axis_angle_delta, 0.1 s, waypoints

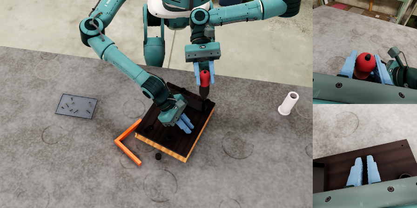R 626 -67 826, 41 57 -71, 82 -57 1, 11. L 560 -20 1012, 91 -1 -41, -5 -99 -10, 34. Base. Camera 1154 -239 1830, -54 6 -84, 10 100 0

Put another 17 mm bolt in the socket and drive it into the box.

right position: 0.0 0.0 -2.6; rotation: -0.68 0.73 0.08 2.3; gripper: 1.1
left position: 0.2 -0.4 -0.4; rotation: 0.02 1.00 -0.06 1.0; gripper: 1.0
base: 0.0 0.0 0.0
